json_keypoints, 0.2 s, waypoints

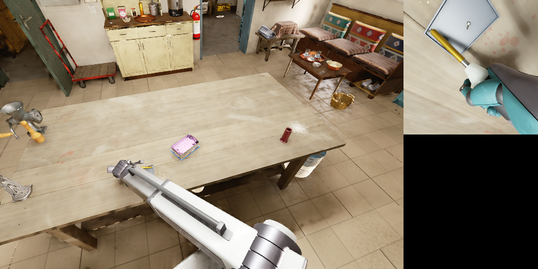R 701 404 56, 96 15 -25, -27 18 -94, 0, tips 37 65 102, 19 31 76, 6 29 74, -8 25 72, -21 28 72. Base. Camera 30 151 904, 65 -19 -73, -27 -96 0
{"arm": {"points": [586.4, 385.8, 86.1, 704.0, 402.0, 65.9, 698.5, 405.7, 47.0], "thumb": [37.2, 65.0, 102.3], "index": [19.2, 31.0, 75.5], "middle": [5.6, 28.8, 73.9], "ring": [-8.1, 24.9, 72.2], "little": [-20.6, 27.7, 72.1]}, "base": [0.0, 0.0, 0.000]}

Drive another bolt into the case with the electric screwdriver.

{"arm": {"points": [585.2, 388.9, 81.5, 704.8, 399.0, 71.9, 701.2, 403.3, 52.7], "thumb": [34.0, 75.1, 96.3], "index": [19.3, 30.0, 52.5], "middle": [5.2, 29.8, 63.5], "ring": [-8.5, 26.9, 53.2], "little": [-17.6, 27.8, 46.1]}}
